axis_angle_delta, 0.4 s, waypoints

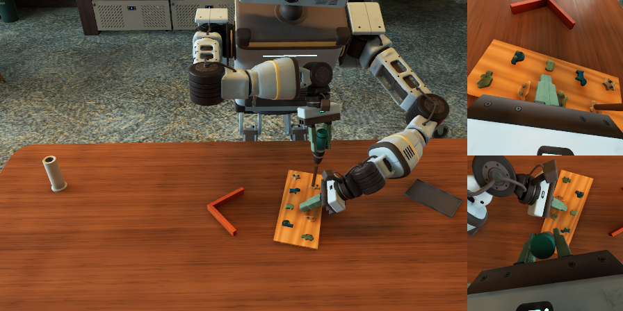R 422 73 178, 40 11 -91, 26 -96 0, 33. L 517 26 23, -12 -75 -65, -99 17 -1, 0. Base. Camera 1350 -199 893, -78 1 -63, 2 100 0

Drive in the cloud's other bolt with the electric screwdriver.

right position: 0.4 1.0 1.7; rotation: 0.18 0.94 -0.29 0.2; gripper: 0.0
left position: -0.3 0.1 -1.4; rotation: 0.94 0.33 -0.09 1.5
base: 0.0 0.0 0.0
